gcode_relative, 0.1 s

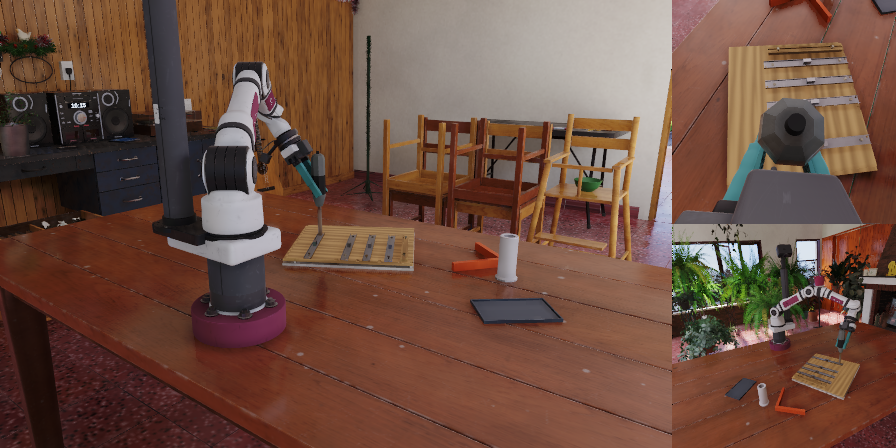R 466 199 144, 19 -53 -83, -94 -34 0, 34. Camera -596 -710 457, 75 60 -28, 63 -78 -1

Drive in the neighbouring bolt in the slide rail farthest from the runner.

G91 G1 X-0.3 Y0.2 Z-0.4 A0.0 B0.0 C0.0 S20.2
